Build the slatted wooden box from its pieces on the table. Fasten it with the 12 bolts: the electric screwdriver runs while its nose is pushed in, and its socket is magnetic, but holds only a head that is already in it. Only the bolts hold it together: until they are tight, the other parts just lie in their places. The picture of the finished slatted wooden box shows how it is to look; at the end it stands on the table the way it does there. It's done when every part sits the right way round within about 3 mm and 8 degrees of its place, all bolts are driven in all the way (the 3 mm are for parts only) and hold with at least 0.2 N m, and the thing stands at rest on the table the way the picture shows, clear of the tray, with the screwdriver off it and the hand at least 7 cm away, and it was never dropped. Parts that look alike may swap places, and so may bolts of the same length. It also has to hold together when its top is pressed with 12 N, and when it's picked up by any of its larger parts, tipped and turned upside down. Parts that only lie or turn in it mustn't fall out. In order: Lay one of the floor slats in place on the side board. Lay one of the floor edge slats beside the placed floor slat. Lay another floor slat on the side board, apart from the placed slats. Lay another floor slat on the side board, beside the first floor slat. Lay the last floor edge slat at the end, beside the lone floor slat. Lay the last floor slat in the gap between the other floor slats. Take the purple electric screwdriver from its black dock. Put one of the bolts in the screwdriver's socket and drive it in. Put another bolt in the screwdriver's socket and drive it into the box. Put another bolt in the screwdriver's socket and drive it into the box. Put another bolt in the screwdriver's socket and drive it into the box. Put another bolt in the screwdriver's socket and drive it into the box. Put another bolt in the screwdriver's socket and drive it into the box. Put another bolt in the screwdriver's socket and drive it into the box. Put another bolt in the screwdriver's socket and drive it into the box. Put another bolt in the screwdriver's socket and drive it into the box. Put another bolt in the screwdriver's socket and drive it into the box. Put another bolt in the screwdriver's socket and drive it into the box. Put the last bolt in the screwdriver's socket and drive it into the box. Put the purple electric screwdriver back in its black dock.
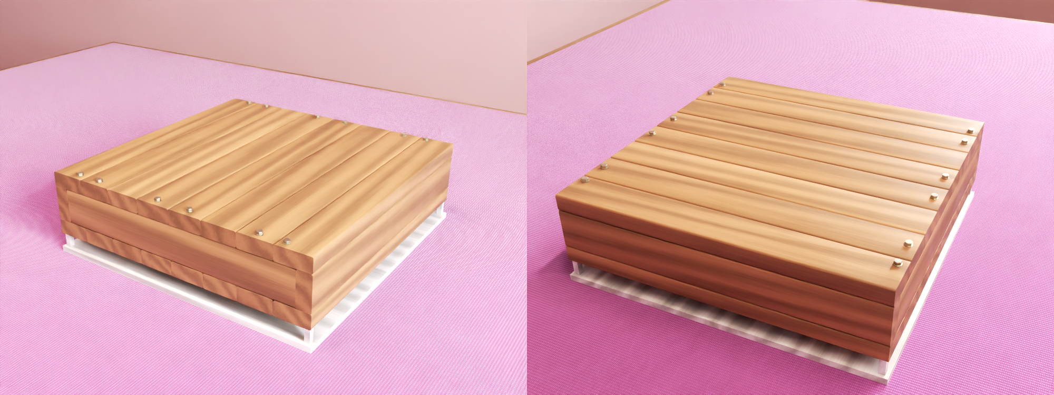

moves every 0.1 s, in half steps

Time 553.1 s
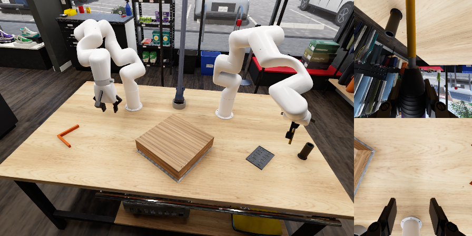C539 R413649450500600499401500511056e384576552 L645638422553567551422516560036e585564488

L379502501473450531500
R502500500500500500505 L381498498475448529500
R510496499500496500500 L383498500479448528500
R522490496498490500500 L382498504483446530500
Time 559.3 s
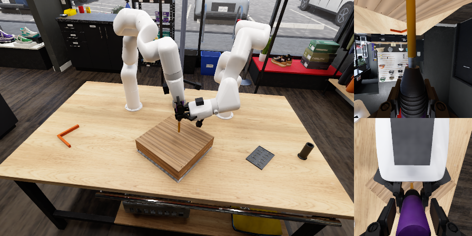C539 R506626426521598501507499400058e443563519 L503635426403521493507500400036e594560510

hold
R500500500500500500460
R500500500500500500460
R500500500500500500460
R500500500500500500460
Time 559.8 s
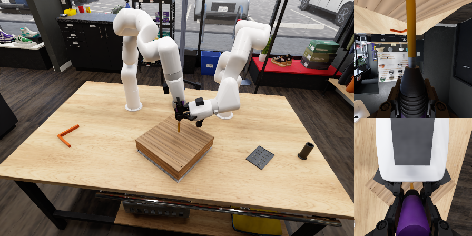C539 R506626426521598501507499400038e443563519 L503635426403521493507500400036e594560510

R500500500500500500460
R500500498500500500463
hold
hold
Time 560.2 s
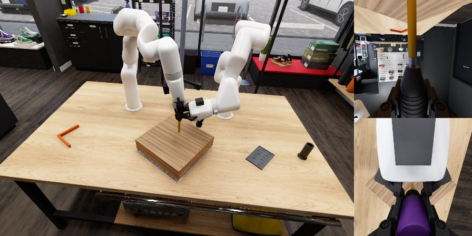C539 R506626426521598501508500400036e443563519 L503635426403521493507500400036e593560510

hold
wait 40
L500500502498500500526
hold
hold
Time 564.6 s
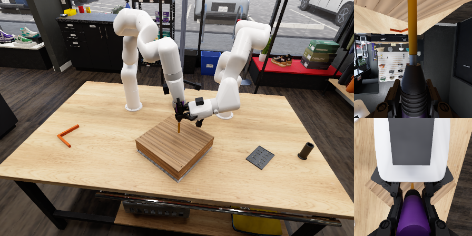C539 R506626426521598501507500400036e443563519 L503635426402521493507500400047e594560510

L500502500
L500502500
hold
L502502500
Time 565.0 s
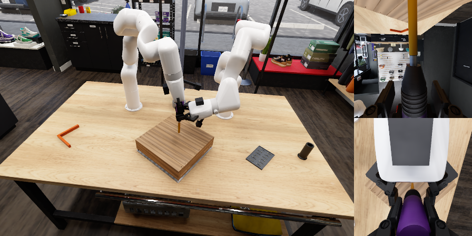C539 R506626426521598501507500400036e443563519 L503635426403521493507500400062e594560510

L508500501
L518498502
L532494501
L546494501
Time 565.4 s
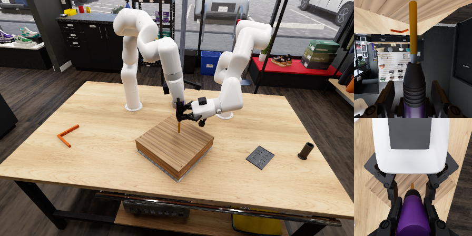C539 R506626426521598501507500400036e443563519 L506635426403521493507500400062e595560512

L558490500
L562490502502502500468
L566492499502510498500
L566494499500520496500
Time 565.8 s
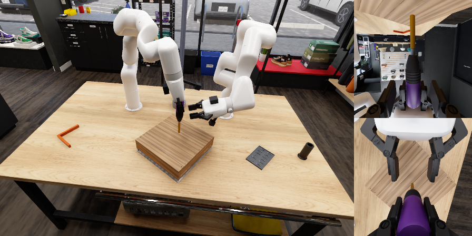C539 R506626426521598501507500400036e443563519 L519633427403522495505500400058e600561516

L564504497499534490500
L564514497499548486500
L564522495496564482500
L566528493494574479500
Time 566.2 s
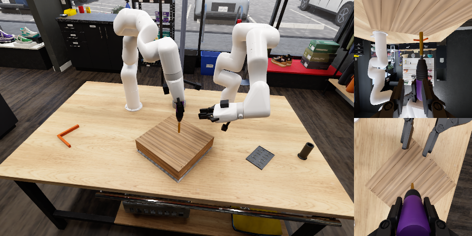C539 R506626426521598501507500400036e443563519 L534635426410533529468499405030e591561502

L562530496494578479500
L560530496492578481500e421550380
L560530494488578483500
R500498500 L559528490484578486500
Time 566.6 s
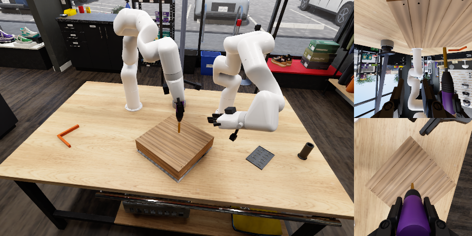C539 R506626426521598501507500400036e443563519 L548641425442548566424499435030e576569479

L563530485482578486500
L563530485483578488500
L563528485481580492500
L561526488479578494500
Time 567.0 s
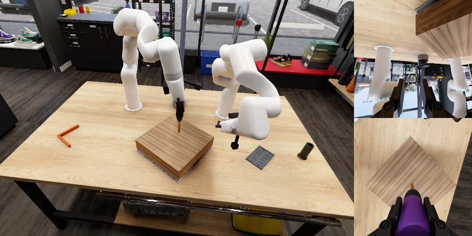C539 R506626426521598501507500400036e443563519 L561647422485560579402500482030e570577469

L563524483478576498500
L560526482478578500500
L562528479478578502500
L558528480477580506500
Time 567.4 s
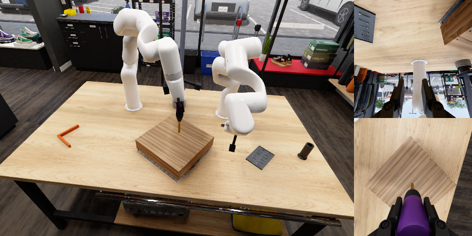C539 R506626426521598501507500400036e443563519 L575652418524572566406499535030e568574474

L558532482479578508500
L560534482479578512500
L558532482481578514500
L556526482482578516500
